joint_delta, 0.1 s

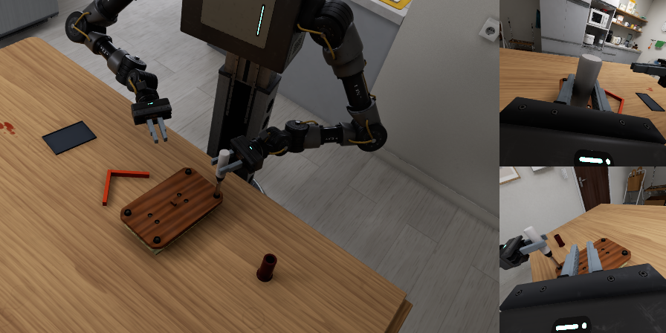R joints 22 42 -75 126 20 -24 34, 436 -50 232, 66 73 -18, 73 -68 -7, 16. L joints -6 40 -55 125 30 -10 15, 419 137 210, 87 -50 -5, -50 -87 0, 30. Torso joints 834. Base. Camera 1307 457 1250, -66 -17 -73, -42 89 17

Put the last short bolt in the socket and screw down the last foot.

R501500500500499500501500 L500499500495499502501470 B500500500
